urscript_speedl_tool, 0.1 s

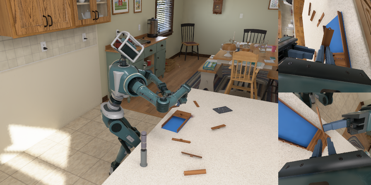R 309 830 1735, -19 85 50, -30 -53 79, 17. L 263 859 1757, 31 52 -80, -19 85 49, 7. Base. Camera 985, 0 39 92, 100 0 0

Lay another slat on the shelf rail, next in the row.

speedl(in_tool([-0.004, 0.003, -0.106, 0.00, 0.00, 0.00]), a=5) # right
rq_move(215) # right
speedl(in_tool([0.000, 0.000, 0.000, 0.00, 0.00, 0.00]), a=5) # left
rq_move(255) # left
set_base([0.000, 0.000, 0.00])
